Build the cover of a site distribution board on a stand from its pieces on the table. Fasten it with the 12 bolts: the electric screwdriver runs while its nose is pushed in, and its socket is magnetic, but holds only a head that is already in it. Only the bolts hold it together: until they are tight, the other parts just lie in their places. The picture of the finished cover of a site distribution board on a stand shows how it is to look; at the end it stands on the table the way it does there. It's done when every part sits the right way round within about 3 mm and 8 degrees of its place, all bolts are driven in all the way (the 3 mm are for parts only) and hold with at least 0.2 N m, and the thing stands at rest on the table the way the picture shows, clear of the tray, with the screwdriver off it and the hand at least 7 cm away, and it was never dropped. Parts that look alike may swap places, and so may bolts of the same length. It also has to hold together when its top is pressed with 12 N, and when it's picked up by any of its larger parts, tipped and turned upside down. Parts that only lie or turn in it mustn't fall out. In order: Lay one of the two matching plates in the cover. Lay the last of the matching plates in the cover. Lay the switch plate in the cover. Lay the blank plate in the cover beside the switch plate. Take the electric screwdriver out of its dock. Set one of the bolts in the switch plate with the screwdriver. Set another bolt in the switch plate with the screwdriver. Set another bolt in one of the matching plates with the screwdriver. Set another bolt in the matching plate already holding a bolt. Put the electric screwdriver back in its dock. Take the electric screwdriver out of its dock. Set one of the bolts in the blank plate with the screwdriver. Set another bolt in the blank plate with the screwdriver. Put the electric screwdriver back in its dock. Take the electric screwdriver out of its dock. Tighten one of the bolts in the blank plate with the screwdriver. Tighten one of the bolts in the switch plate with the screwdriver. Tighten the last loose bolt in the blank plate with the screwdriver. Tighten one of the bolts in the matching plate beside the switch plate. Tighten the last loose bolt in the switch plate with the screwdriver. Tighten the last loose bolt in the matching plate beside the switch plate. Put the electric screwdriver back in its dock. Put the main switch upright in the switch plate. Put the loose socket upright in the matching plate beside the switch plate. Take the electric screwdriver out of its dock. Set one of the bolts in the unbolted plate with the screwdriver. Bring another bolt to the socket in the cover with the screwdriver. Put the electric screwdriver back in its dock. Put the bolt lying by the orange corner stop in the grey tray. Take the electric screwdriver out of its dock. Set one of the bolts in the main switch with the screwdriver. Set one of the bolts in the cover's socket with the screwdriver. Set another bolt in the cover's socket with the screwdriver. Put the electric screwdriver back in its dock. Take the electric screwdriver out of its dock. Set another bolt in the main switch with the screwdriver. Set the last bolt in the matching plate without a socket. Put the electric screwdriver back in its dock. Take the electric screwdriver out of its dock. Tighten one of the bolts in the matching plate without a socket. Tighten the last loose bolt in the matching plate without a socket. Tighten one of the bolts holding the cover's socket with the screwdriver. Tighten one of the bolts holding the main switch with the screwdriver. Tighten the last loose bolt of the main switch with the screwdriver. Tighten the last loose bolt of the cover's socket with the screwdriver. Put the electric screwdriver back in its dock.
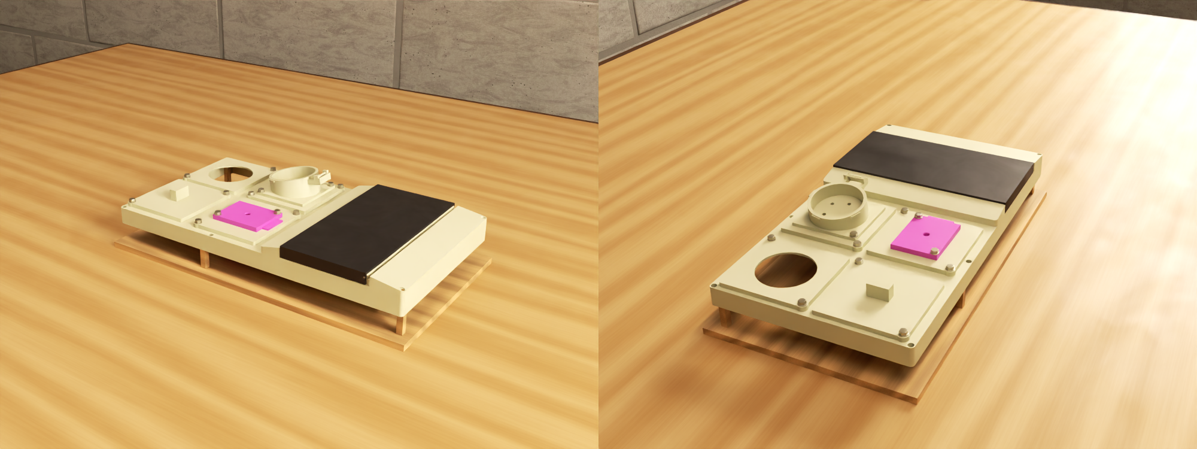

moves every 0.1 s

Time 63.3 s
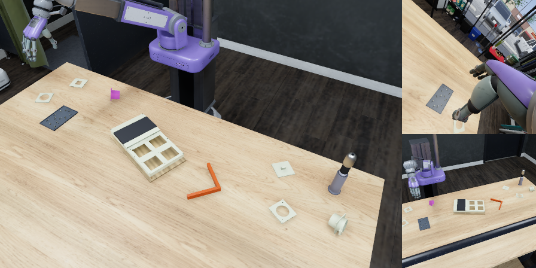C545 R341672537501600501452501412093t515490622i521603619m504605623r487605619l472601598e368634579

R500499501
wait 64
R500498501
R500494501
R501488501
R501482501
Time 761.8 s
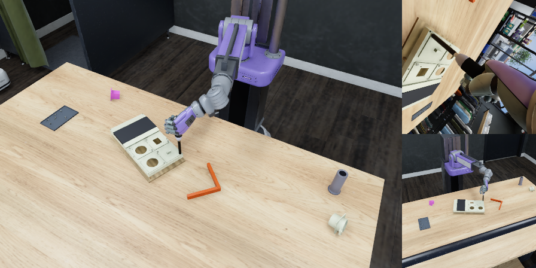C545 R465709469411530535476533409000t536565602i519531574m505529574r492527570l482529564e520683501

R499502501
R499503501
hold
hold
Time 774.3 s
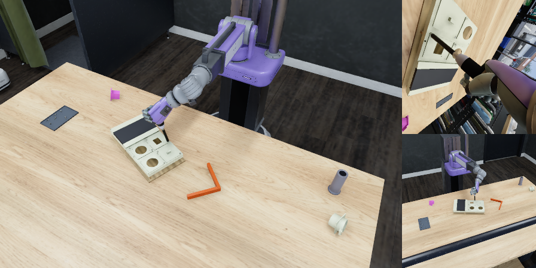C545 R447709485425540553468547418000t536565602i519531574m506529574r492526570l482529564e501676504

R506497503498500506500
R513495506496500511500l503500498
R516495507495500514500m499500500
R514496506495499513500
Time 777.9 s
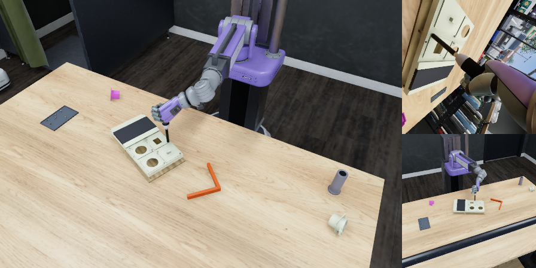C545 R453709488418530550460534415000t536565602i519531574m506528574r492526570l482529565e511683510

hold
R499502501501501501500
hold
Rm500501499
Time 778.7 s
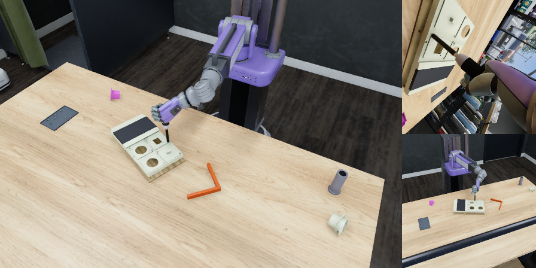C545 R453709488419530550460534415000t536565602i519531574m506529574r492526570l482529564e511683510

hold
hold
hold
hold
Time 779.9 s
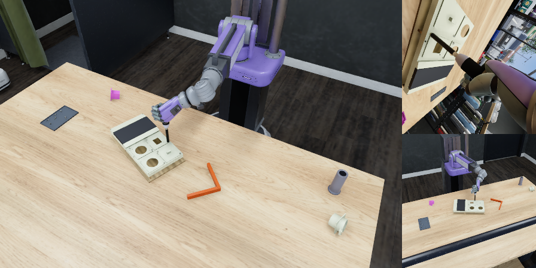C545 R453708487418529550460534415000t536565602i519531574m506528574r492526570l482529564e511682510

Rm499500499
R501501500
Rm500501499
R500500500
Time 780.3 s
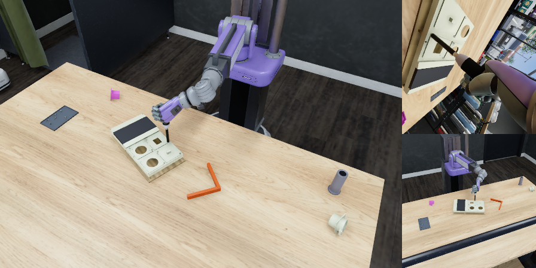C545 R453708487418529550460534415000t536565602i519531574m505529574r492526570l482529564e511682510

R499499499501500500500
R496499495504500498500
R493500490508500496500l502501498
R490501485512500494500
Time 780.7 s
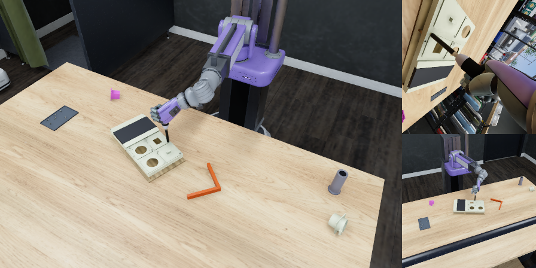C545 R452708485419528552461541417000t536565602i519531574m505529574r492526570l482529564e509681506

R489502483514500493500t498504497
R489503482514500492500m500499500
R490504483514500492500
R492503486512500494500
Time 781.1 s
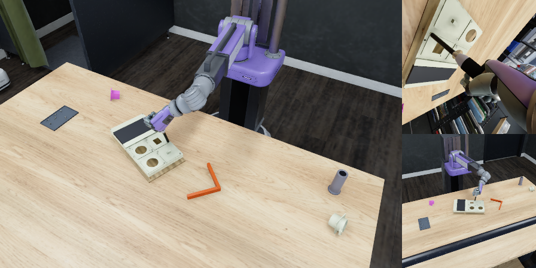C545 R448710478422526557467561428000t536565602i519531574m505529574r492526570l481529565e502679492

R494502490508500496500l503501497
R497500495504500497500
hold
R500497502
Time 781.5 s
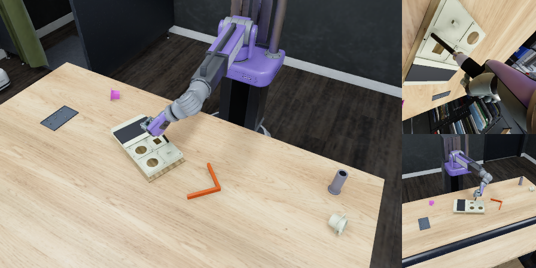C545 R446710475423524559470568433000t536566602i519531574m505529574r492526570l482529564e499678486

R500496502
R500496501
hold
hold
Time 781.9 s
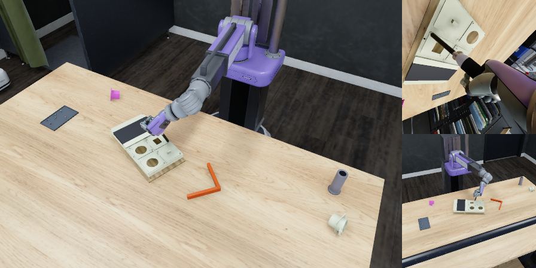C545 R446710475423524559470568433000t536566602i519531574m506529574r492526570l482529564e499678486

Rm501501499
Rl503500497
R500498501
R500495501499501500500
R499493502498502500500
R497491502497505500500
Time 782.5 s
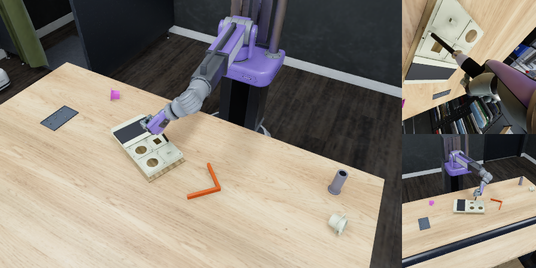C545 R446708475424525560468567433000t536566602i519531574m506529574r492526570l482529564e499677486

R494491502494508501500m499500500
R491493501492511501500
R489496502490513501500t499503498
R488498502489514501500i501501484m500499500
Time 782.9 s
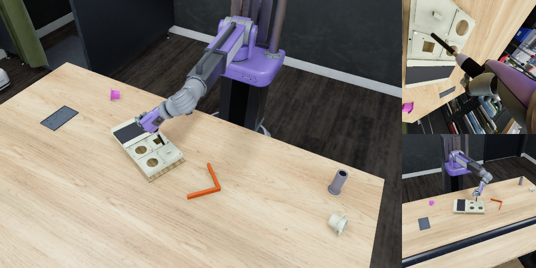C545 R442706475435531569455558432000t536566601i519531574m505529574r492526570l482529564e495674483

R488499502490514502500
R490500502491512502500
R492501502492510501500
R495501503495506500500
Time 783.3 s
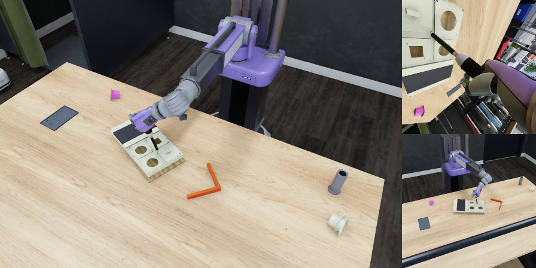C545 R439707476446538575443549434000t536566601i519531574m505528574r492526570l482529564e490674481

R497501502498503500500
R499500501499501500500
R500499501l502501497
Rt498503499
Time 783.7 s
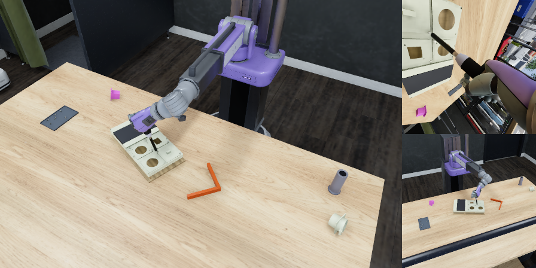C545 R439708476447539576441548435000t536566601i519531574m505528574r492526570l482529564e489674480

hold
hold
R500499501
Ri500500483m500501500
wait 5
R500500501
R500501501
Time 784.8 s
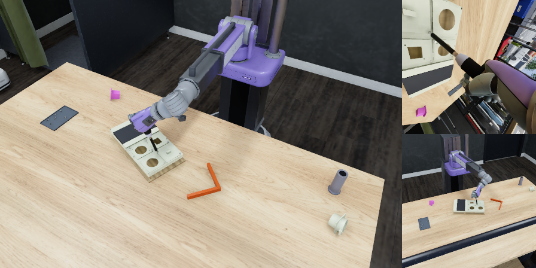C545 R439708476447539576441548435000t536565602i519531574m505529574r492526570l482529564e489675480

R500501501
R500501501
hold
R500500501
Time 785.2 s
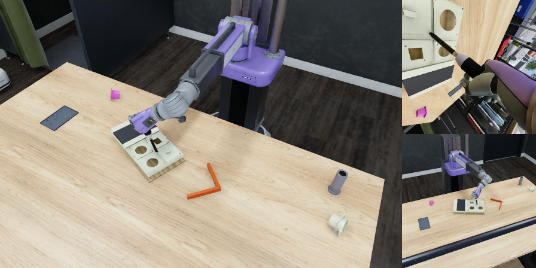C545 R439709476447539576441548435000t536565602i519531574m505529574r492526570l482529564e489675480

R500500501
hold
hold
Ri501500483l503500498
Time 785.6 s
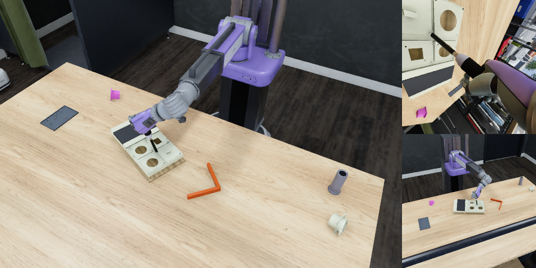C545 R439709476447539576441548435000t536565602i519531574m505529574r492526570l482529564e489676480

hold
hold
R500499502
hold
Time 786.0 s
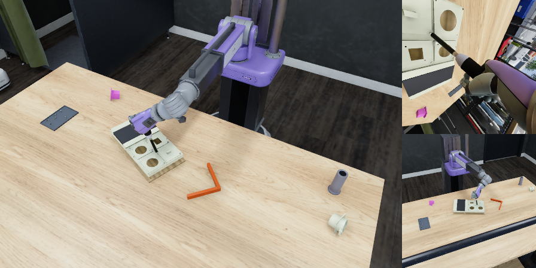C545 R439709476447539576442548434000t536565602i519531574m505529574r492526570l482529565e489676480

R500500501t497503498
hold
hold
hold
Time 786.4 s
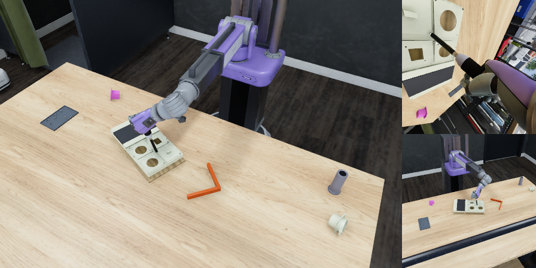C545 R439710476447539575442548434000t536565602i519531574m505529574r492526570l482529565e489676480

hold
hold
Rl502501497
R501500501t498503498
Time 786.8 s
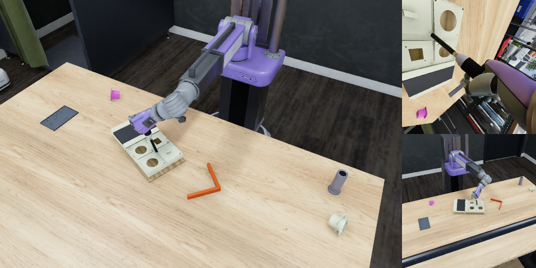C545 R439710476447539575442548434000t535565601i519531574m505529574r492526570l482529564e489676480

R502500501
hold
R502500501
R502499501t499503499
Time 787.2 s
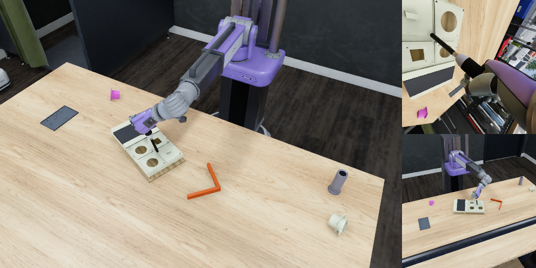C545 R439710476447539575442548434000t535565601i519531574m505529574r492526570l481529564e489676480

R502499501
R502500501
hold
hold
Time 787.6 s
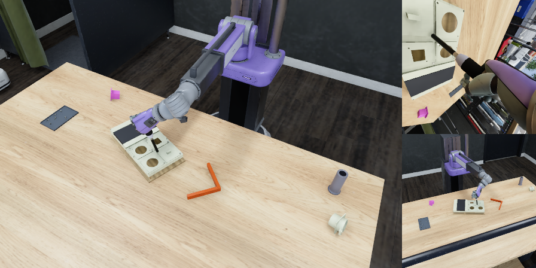C545 R440710476447539575442548434000t536565602i519531574m505529574r492526570l481529564e490676481

hold
hold
Rl503501498
hold
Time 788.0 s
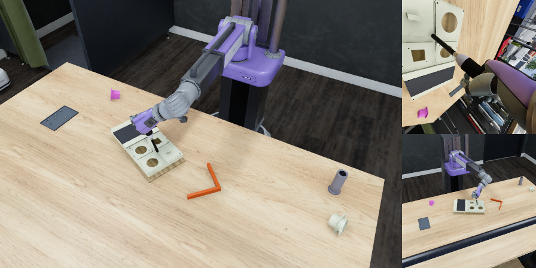C545 R440710476447539575441548434000t536565602i519531574m505529574r492526570l482529564e490676481

R498500501
R499499501500500502500
R506497501500500507500
R513495501500500512500
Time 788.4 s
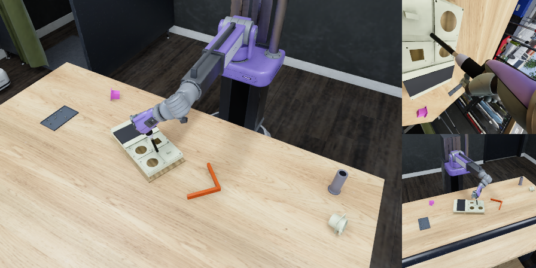C545 R441709476446537575440545434000t536565602i519531574m505529574r492526570l482529564e492677481

R517494501500500514500
R516496501500500513500
R510499502500500508500l503500497
R503501502
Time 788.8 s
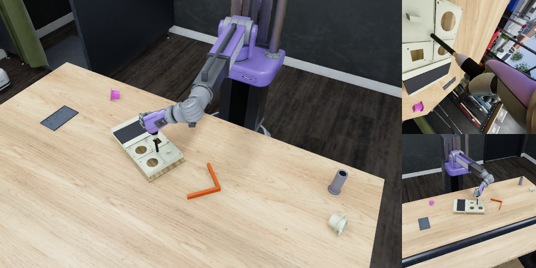C545 R446707477441529575433535434000t536565602i519531574m505529574r492526570l482529564e501681482

R499502501t498504498
R498503501
Ri500501483
hold
